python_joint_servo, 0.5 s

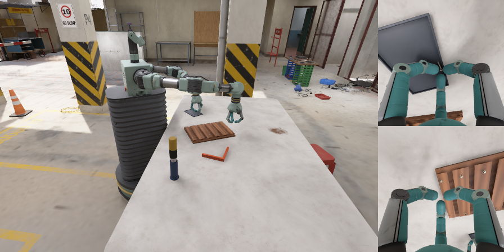R joints 95 53 -108 54 -109 96 19, 563 -522 95, 0 0 -100, -67 75 0, 13, tips 0 -15 132, 12 7 132, -13 7 133. L joints 82 1 -101 82 -129 87 86, 501 -86 10, 12 -7 -99, 88 47 7, 12, tips 0 14 133, 12 -7 133, -12 -7 132. Torso joints 300. Base. Camera -172 -1521 702, 33 82 -47, 93 -38 0
right.servo_j([1.653, 0.925, -1.879, 0.950, -1.895, 1.667, 0.336])
right.gripper.move(0.013)
right.move_thumb(0.000, -0.015, 0.132)
right.move_index(0.012, 0.007, 0.132)
right.move_middle(-0.013, 0.007, 0.133)
left.servo_j([1.427, 0.026, -1.756, 1.431, -2.252, 1.525, 1.500])
left.gripper.move(0.012)
left.move_thumb(0.000, 0.014, 0.133)
left.move_index(0.012, -0.007, 0.133)
left.move_middle(-0.012, -0.007, 0.132)
torso.move(0.300)
base.move(0.000, 0.000, 0.000)

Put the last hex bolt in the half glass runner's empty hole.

right.servo_j([1.669, 0.923, -1.885, 0.947, -1.900, 1.687, 0.326])
right.move_index(0.012, 0.007, 0.133)
right.move_middle(-0.013, 0.008, 0.133)
left.servo_j([1.411, 0.024, -1.761, 1.422, -2.265, 1.516, 1.518])
left.gripper.move(0.005)
left.move_thumb(0.000, 0.011, 0.131)
left.move_index(0.008, -0.005, 0.130)
left.move_middle(-0.008, -0.005, 0.130)
